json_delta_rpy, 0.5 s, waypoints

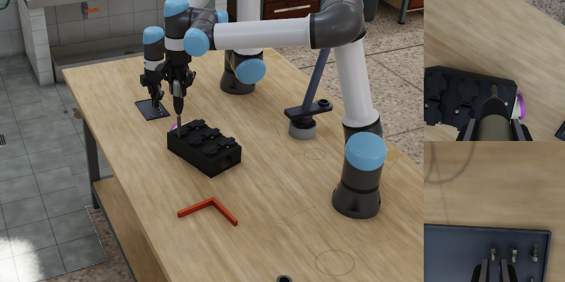R 447 -364 803, 1 0 -100, -6 100 0, 10. L 474 -47 1023, 0 2 -100, 50 -87 -1, 34. Camera 1084 1538 1946, -35 -76 -55, -91 41 2

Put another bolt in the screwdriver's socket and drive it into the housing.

{"right": {"position": {"x": -0.2, "y": 0.1, "z": 0.1}}, "left": {"position": {"x": 0.0, "y": -0.1, "z": -5.6}, "rotation": {"roll": 0.1, "pitch": 0.0, "yaw": 0.0}, "grip": 0.28}}
